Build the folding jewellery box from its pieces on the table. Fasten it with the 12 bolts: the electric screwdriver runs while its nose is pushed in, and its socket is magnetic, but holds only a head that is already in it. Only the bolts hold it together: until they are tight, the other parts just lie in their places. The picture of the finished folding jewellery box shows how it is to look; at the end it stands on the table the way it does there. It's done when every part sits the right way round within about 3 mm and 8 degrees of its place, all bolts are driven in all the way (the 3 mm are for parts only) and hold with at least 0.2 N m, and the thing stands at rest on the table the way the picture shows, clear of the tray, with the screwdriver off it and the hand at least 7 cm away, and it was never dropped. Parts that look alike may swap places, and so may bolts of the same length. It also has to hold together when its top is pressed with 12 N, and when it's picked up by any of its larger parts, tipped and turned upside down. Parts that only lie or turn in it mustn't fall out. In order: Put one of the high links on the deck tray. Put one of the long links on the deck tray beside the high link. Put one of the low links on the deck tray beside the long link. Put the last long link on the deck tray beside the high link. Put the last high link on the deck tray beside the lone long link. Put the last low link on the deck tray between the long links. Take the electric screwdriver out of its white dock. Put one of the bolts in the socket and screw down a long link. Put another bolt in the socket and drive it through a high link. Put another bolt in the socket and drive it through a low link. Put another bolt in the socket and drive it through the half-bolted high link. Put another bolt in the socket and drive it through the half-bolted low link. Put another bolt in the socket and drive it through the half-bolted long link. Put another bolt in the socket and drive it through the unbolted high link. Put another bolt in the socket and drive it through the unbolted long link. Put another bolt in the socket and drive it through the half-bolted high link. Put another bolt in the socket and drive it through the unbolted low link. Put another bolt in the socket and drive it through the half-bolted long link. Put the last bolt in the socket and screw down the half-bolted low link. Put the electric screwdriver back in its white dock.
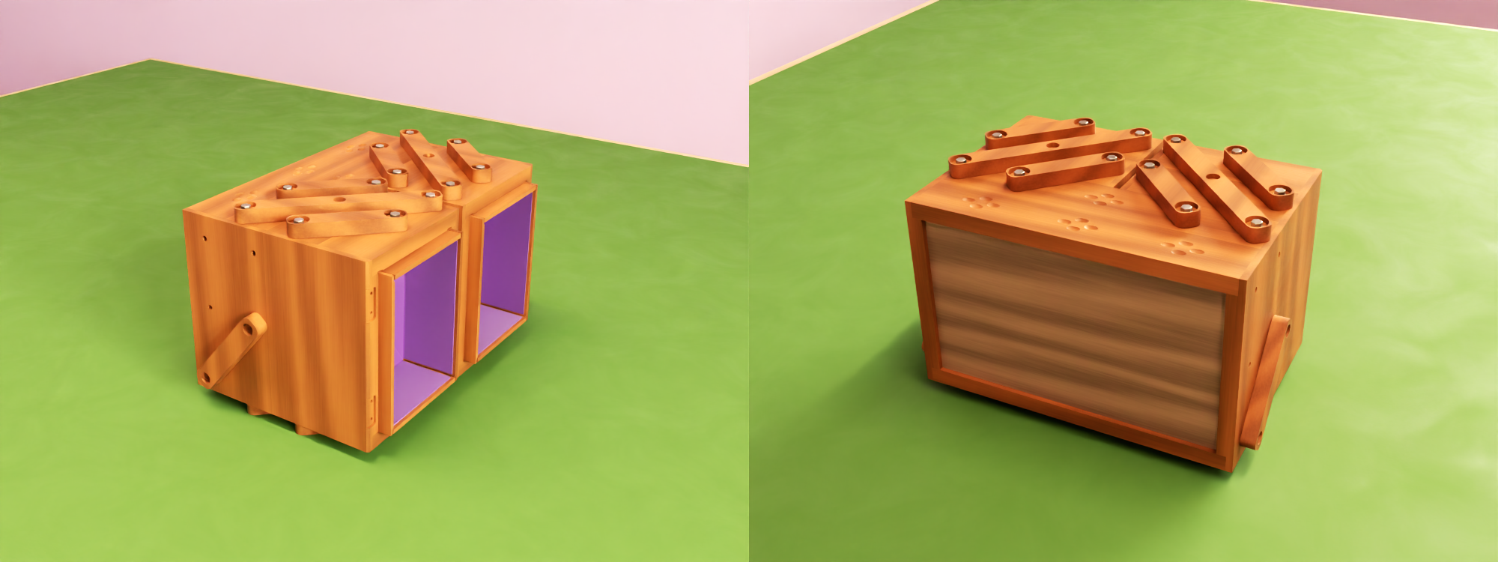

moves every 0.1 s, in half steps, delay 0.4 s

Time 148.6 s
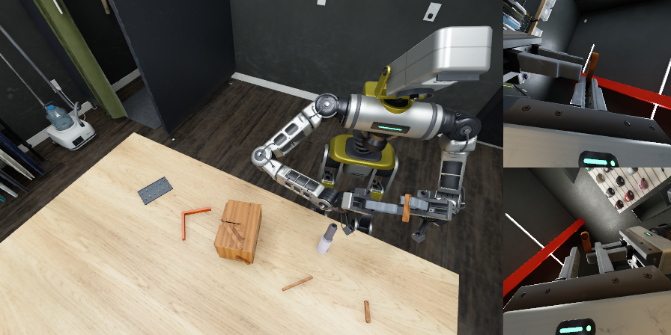C551 R588642327558439447578561514030e505682407 L590636331422439485559439447009e680712373

R500500500500500500470
hold
hold
hold
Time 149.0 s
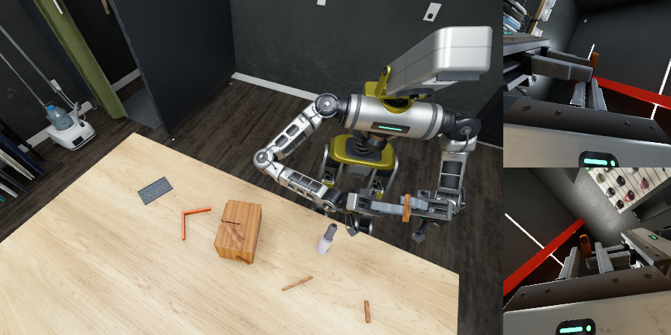C551 R590640326558439447578561514030e507682405 L590636331422439485559439447009e680712373

hold
hold
hold
hold
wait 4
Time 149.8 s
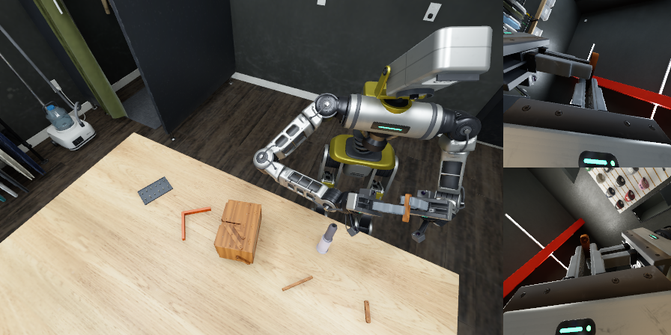C551 R590640326558439447578561514013e507682405 L590636331422439485559439447009e680712373

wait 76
L500500500500500500532
hold
hold
hold
hold
hold
hold
L506504501
